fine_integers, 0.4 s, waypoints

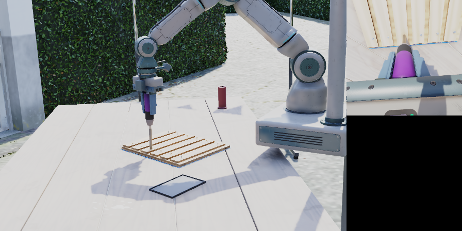R 521 332 162, 0 1 -100, -97 24 0, 31. Base. Camera -453 1706 574, 52 -82 -25, -85 -53 -4
52135,33174,16203,-19330,24658,88,3057,0,0,0

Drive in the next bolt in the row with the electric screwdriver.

50029,33578,18230,-19363,24710,12,126,2,0,-3
